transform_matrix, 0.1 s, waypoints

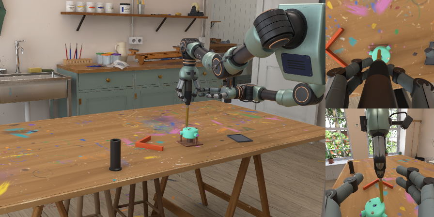R 633 7 220, 28 96 -1, 96 -28 1, 59, tips 0 -39 146, 12 37 147, -12 37 147. L 658 88 205, 0 0 -100, -28 -96 0, 22, tips 0 20 146, 12 -20 147, -12 -20 147. Base. Camera -790 1260 553, 80 -57 -21, -58 -82 3
right matrix: -0.006 0.960 0.280 0.633 0.012 -0.280 0.960 0.007 1.000 0.009 -0.010 0.220; gripper: 0.059; thumb: 0.000 -0.039 0.146; index: 0.012 0.037 0.147; middle: -0.012 0.037 0.147
left matrix: 0.961 -0.278 0.003 0.658 -0.278 -0.961 -0.005 0.088 0.004 0.004 -1.000 0.205; gripper: 0.022; thumb: 0.000 0.020 0.146; index: 0.012 -0.020 0.147; middle: -0.012 -0.020 0.147
base: 0.000 0.000 0.000

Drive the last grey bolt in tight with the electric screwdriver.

right matrix: -0.002 0.960 0.279 0.641 0.017 -0.279 0.960 0.044 1.000 0.007 -0.016 0.225; gripper: 0.058; index: 0.012 0.038 0.147; middle: -0.012 0.036 0.147
left matrix: 0.960 -0.281 0.007 0.658 -0.281 -0.960 -0.014 0.088 0.010 0.012 -1.000 0.205; gripper: 0.007; thumb: 0.000 0.013 0.143; index: 0.012 -0.013 0.145; middle: -0.012 -0.014 0.145
base: -0.001 0.000 0.000
